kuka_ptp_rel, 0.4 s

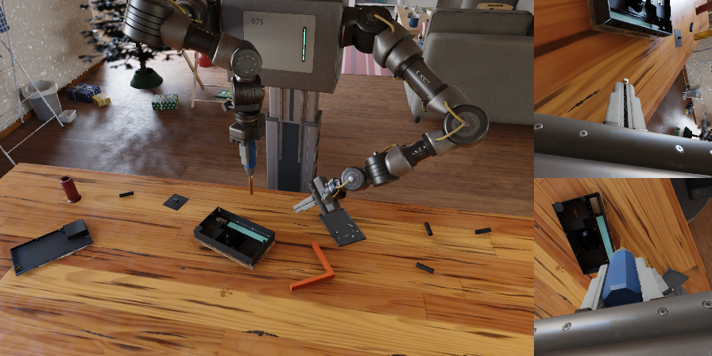R joints 107 -1 -110 119 -65 5 133, 380 -19 265, 0 -1 -100, -96 26 0, 34. L joints 55 50 -114 114 -3 -7 -85, 355 127 77, 13 -77 -62, -53 -59 61, 2. Torso joints 825. Base. Camera 1221 291 892, -75 -23 -62, -28 96 -2

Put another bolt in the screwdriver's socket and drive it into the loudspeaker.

R: PTP_REL {A1 0.07, A2 0.01, A3 0.06, A4 0.06, A5 -0.02, A6 0.05, A7 0.06}
R: GRIP(0.0)
L: PTP_REL {A1 -5.68, A2 -4.01, A3 -0.80, A4 -8.44, A5 14.50, A6 15.90, A7 -31.05}
L: GRIP(0.0)
